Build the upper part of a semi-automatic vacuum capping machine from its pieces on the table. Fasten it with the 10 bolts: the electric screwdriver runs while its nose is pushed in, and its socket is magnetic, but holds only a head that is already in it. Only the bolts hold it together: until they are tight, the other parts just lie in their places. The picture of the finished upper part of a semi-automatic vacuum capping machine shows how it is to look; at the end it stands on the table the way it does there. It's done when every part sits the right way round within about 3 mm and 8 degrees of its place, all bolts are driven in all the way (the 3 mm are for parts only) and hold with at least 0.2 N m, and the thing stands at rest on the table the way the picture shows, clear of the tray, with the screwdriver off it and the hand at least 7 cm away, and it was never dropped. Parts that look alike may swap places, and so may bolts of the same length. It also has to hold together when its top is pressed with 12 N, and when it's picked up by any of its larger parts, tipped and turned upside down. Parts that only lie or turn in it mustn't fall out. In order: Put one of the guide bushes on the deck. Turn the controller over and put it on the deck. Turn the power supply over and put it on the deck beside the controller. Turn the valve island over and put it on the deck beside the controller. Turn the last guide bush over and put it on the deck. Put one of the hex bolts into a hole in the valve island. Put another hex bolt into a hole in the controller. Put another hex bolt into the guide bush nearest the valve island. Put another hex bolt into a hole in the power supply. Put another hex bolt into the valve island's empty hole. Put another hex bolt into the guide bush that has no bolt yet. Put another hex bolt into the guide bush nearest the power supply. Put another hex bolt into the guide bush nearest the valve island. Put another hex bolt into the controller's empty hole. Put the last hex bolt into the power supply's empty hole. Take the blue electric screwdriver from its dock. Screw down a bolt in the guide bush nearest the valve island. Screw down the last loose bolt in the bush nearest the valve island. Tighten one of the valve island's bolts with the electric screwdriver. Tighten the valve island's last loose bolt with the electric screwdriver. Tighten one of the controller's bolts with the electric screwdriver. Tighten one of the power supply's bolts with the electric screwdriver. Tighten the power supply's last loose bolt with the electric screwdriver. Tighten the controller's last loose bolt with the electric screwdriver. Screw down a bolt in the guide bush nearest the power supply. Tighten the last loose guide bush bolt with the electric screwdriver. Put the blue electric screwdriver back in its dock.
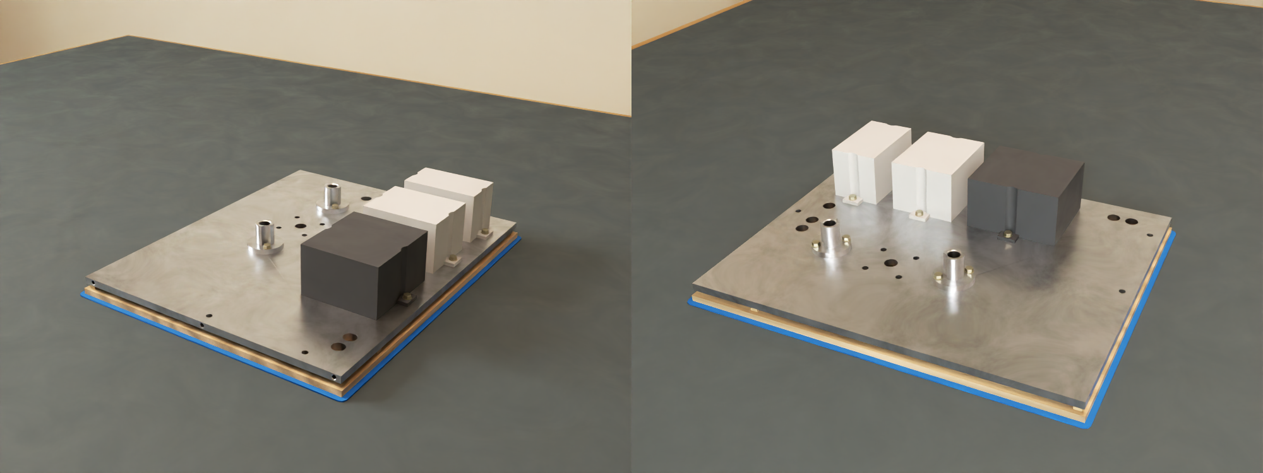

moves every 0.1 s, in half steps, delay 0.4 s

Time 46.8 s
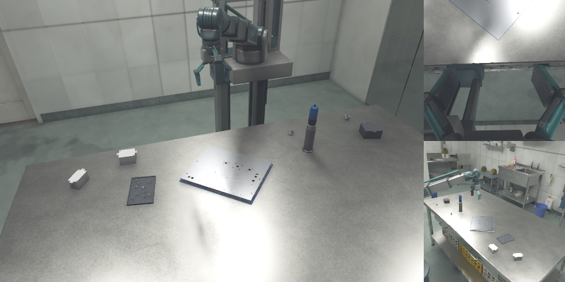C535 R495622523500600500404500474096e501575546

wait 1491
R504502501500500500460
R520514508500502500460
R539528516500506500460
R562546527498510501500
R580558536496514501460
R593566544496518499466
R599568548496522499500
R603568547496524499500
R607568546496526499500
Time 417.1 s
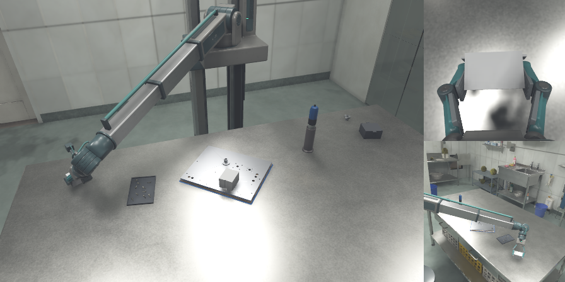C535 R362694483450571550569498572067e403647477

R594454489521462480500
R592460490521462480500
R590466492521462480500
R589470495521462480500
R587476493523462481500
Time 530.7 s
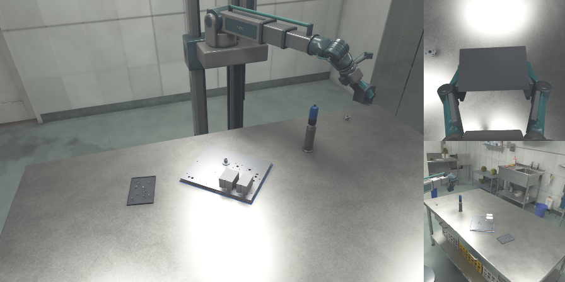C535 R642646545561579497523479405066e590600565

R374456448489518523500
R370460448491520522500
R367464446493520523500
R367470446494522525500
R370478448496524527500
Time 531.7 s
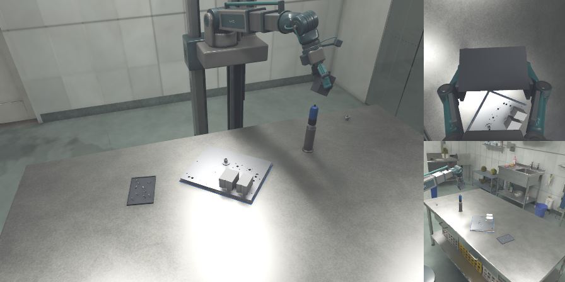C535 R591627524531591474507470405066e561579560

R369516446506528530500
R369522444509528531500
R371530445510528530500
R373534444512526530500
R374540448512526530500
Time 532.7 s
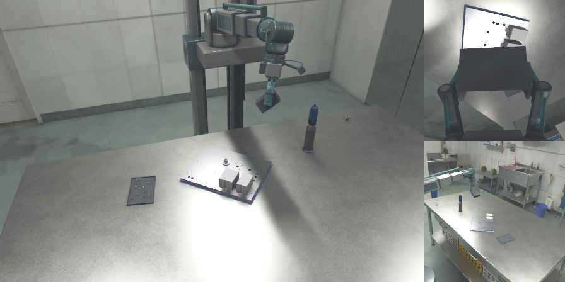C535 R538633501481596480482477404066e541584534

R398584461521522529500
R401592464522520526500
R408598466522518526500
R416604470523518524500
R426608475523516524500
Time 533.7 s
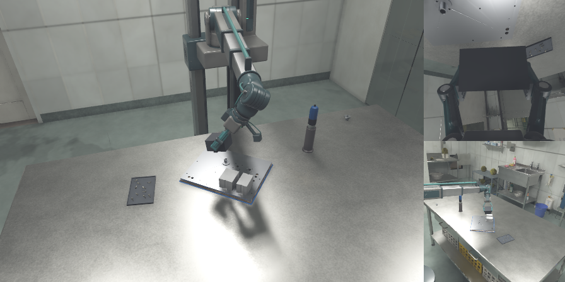C535 R496668485445581519458492409066e524622498

R494574502506500506500
R498558501503500503500
R500540500
R502522499
hold
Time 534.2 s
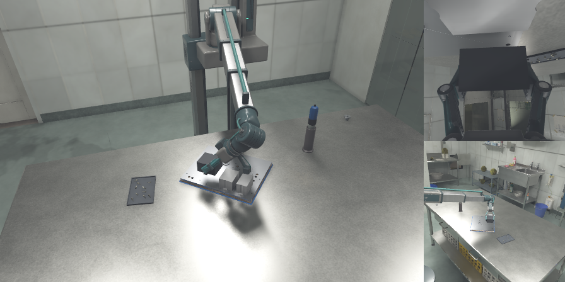C535 R490689483437572531455499411066e523645490

R500502500
hold
hold
hold
hold
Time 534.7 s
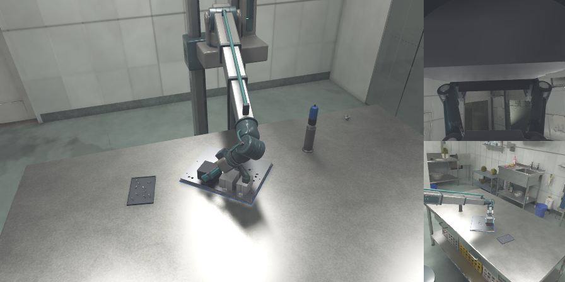C535 R490696483437571531455499411066e523650490

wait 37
R504502499
R506506500499500498500
hold
hold
hold
R500500500
hold
hold
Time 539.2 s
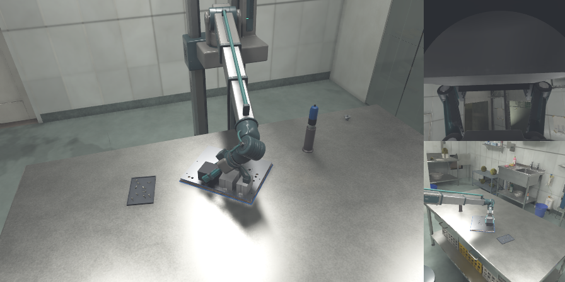C535 R491697483437571531455500411066e523650490

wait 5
R500500500
R500504500
R500508500
R500508500
hold
hold
hold
hold
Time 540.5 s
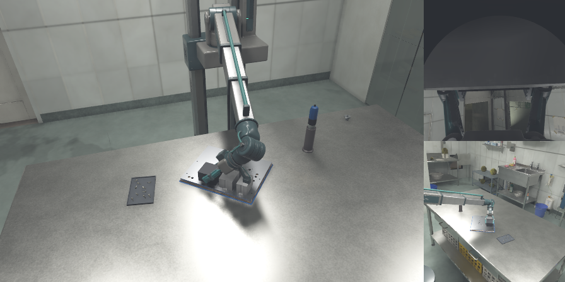C535 R491698483437571531455499411066e523651490

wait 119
R500504500500500500514
R500504500500500500512
hold
hold
R502492499
R509470495
R519440493497500499500
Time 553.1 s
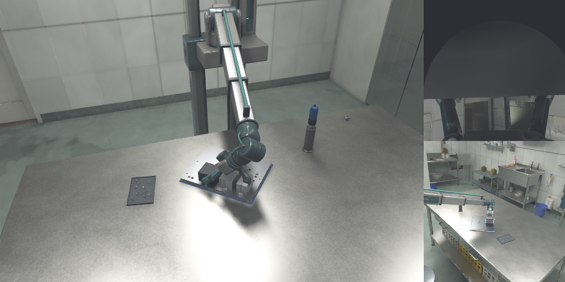C535 R491699483437571531455500411078e523652490

R528410495494498494500
R537392504490494491500
R550388523488490485500
R564396544489486480500
R575410563488484479500
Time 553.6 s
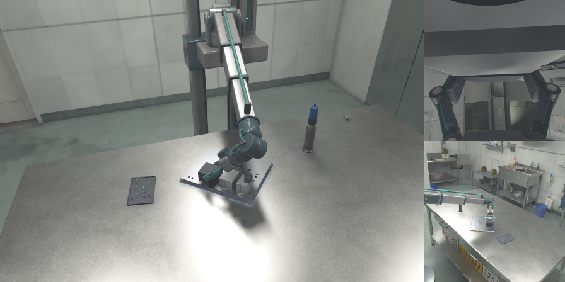C535 R493691483438572530455499411078e525645490

R581426576490480476472
R590440583492478475500
R595450586493476475500
R600458586493476475500
R601464586495474472500
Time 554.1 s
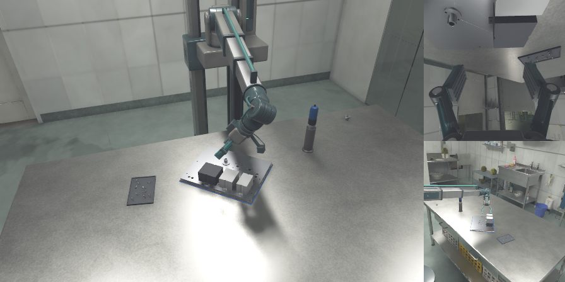C535 R506670491445582518464497407078e532621506

R603470585495474472500
R605476584497472472500
R607482584497472472500
R609488583498470471500
R609490583498470469500
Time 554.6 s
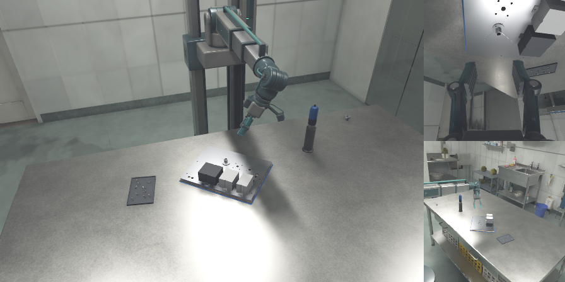C535 R526661509459591506481497402050e543609530

R609492583500470468500
R610496585500468470500
R610502585502468470500
R613504584502468470500
R615506583505468471500
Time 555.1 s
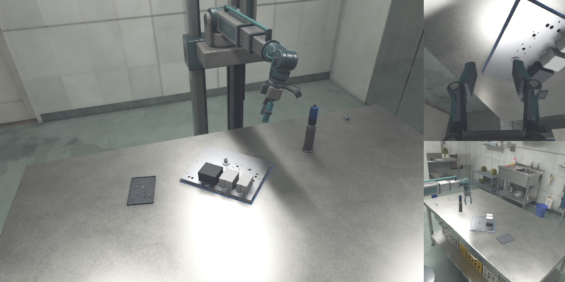C535 R549658527479598497501497400050e551603552

R615506581505468471500
R615510581505470473500
R615514581507470472500
R617518580507470472500
R618520578508470474500
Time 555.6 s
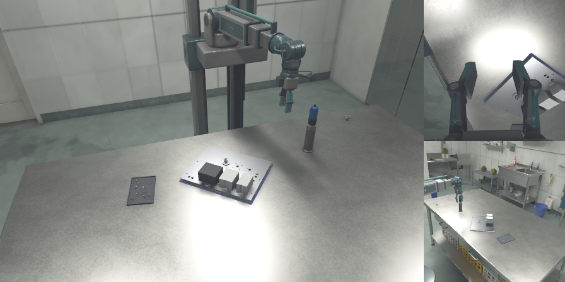C535 R572658544500600496524496403050e560602568

R618522573511472475500
R617526570511472477500
R618532567511472477500
R618536565512474479500
R620536565512474479500
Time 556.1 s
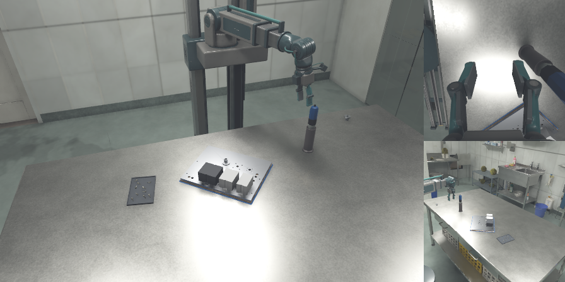C535 R596662561518598503543495410050e571606579

R616538561513476483500
R616542560513478483500
R612548555514480485500
R609554551514480487500
R600560544514482491500
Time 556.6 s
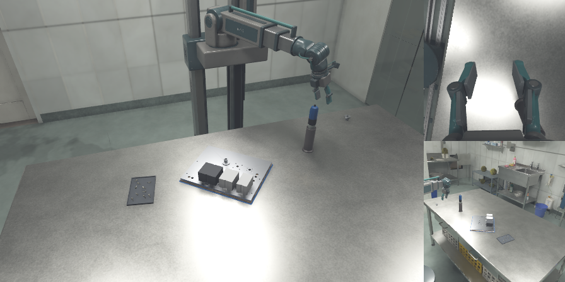C535 R620668575530594515559494419050e586613584

R586564536514486493500
R570564527511490496500
R553560518509494497500
R533550510508496497500
R516540505
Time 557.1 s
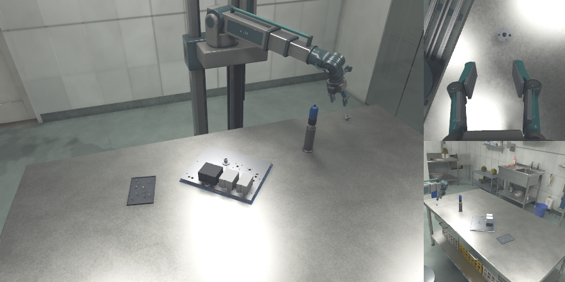C535 R642679585535589529569496427050e604625585

R507524502
R503512501502500499500
hold
hold
hold
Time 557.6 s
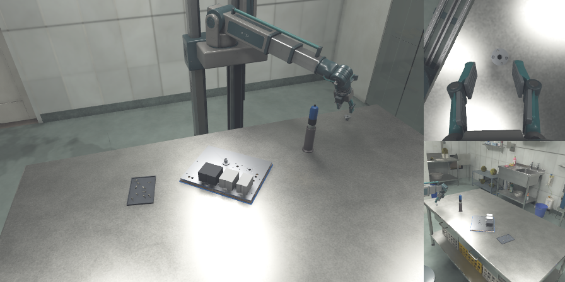C535 R649690587535587534571499430050e610635583

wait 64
R502500499505500496500
R506504500513500489500
R508508499521500480500
R510510499527498474500
R510514499528498471500
R510516499530498471500
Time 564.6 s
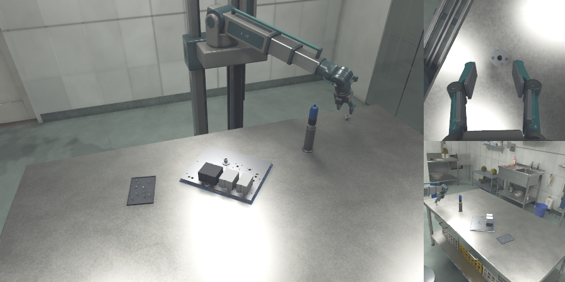C535 R649690587537586536571499429050e610636582

R510526499525500474500
R507542502
R506548504
R506544504
R504530505
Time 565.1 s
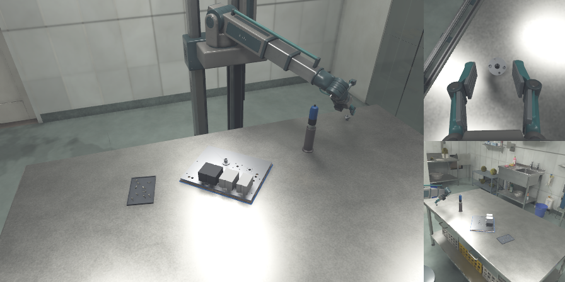C535 R651693587550570551571500430050e605648574

R503518503
hold
R502504499
R500502500500500500472
hold
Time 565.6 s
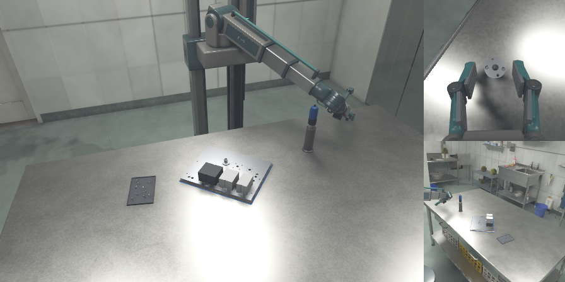C535 R652701588554565554571499430050e605656574

R500500500
hold
hold
hold
hold
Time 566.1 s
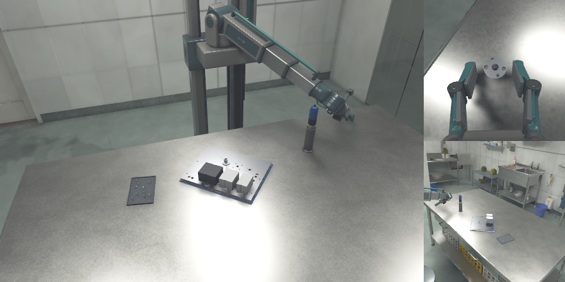C535 R653702588554565554571499430038e606656574

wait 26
R500494500
R500474500499498503500
R500458500494496508500
R500460500488490519500
R501474502483486529500
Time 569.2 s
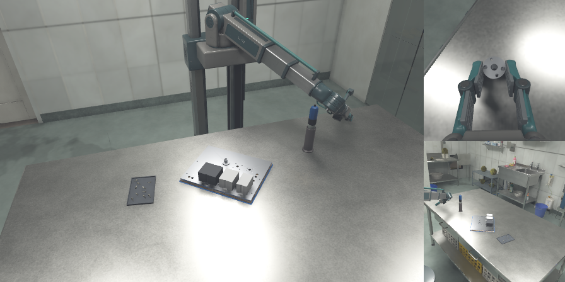C535 R653701588554565554571499430030e606656574

R503488503479482537500
R504496505478482539500
R504500505476484540500
R502502506474486541500
R502502506473488539500
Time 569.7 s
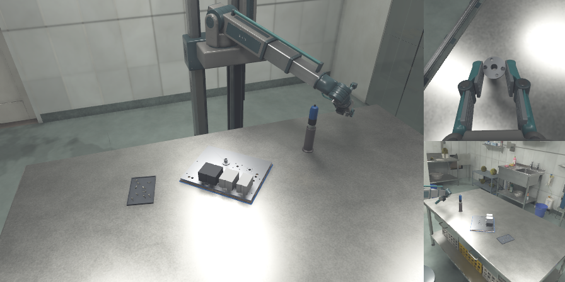C535 R653695588540576551576504435030e612646575

R501504504471488539500
R503502503471488539500
R503504503471490539500
R503504503469492538500
R501504504468492536500
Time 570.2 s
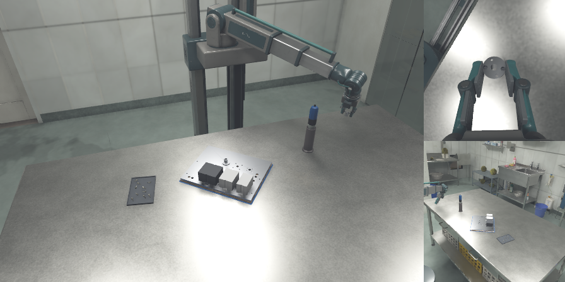C535 R654695589512591539579515441030e627638582

R501502502466494535500
R503502501466494535500
R503502501464494536500
R503502501463494534500
R501502502462496532500
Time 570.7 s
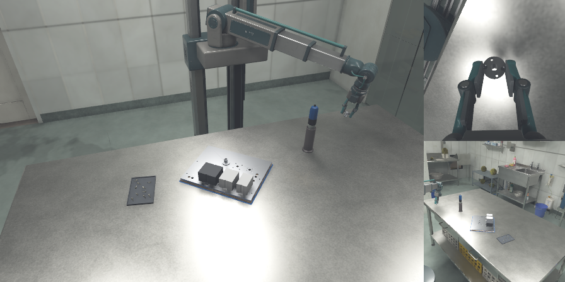C535 R654696590484597518578523442030e642636592

R501502504462498530500
R503502503460498531500
R503502501459496529500
R504502501459496527500
R504500501459496527500
